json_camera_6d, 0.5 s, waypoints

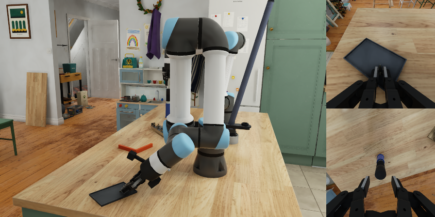R 44 -198 2063, -1 98 22, -60 16 -78, 50. L -130 289 987, -72 61 34, 27 -21 94, 10. Camera 522, 1 -98 -21
{"right": {"position": [0.044, -0.198, 2.063], "rotation": [0.797, 0.141, -0.588, -0.604, 0.165, -0.780], "gripper": 0.050}, "left": {"position": [-0.130, 0.289, 0.987], "rotation": [-0.643, -0.766, 0.015, 0.266, -0.206, 0.942], "gripper": 0.010}}

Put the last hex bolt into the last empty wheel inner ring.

{"right": {"position": [0.044, -0.198, 2.063], "rotation": [0.797, 0.141, -0.588, -0.604, 0.162, -0.780], "gripper": 0.050}, "left": {"position": [-0.128, 0.252, 0.992], "rotation": [-0.657, -0.754, 0.020, 0.294, -0.232, 0.927], "gripper": 0.000}}
